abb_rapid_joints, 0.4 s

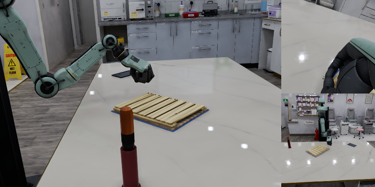R joints -33 12 113 -15 -86 42, 574 285 57, 7 25 -97, 99 -15 3, 0, tips 22 48 128, 25 63 130, 8 53 80, -13 50 71. Torso joints 544. Base. Camera 870 -999 445, -23 92 -32, 97 22 -5
MoveAbsJ [-32.7,11.6,113.1,-15.0,-86.1,41.7], vmax, fine, tool0;
g_MoveTo 0.0;
Set_thumb [22.5,48.0,128.2];
Set_index [25.1,62.8,130.4];
Set_middle [8.4,52.8,80.4];
Set_ring [-13.3,50.1,71.4];
Set_torso [543.5];
Set_base [0.0,0.0,0.0];

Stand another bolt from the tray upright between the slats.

MoveAbsJ [-21.1,11.5,111.6,-10.4,-81.3,40.8], vmax, fine, tool0;
Set_thumb [22.7,50.5,127.1];
Set_index [25.2,61.1,129.5];
Set_middle [8.4,52.1,81.1];
Set_ring [-13.3,49.4,72.1];
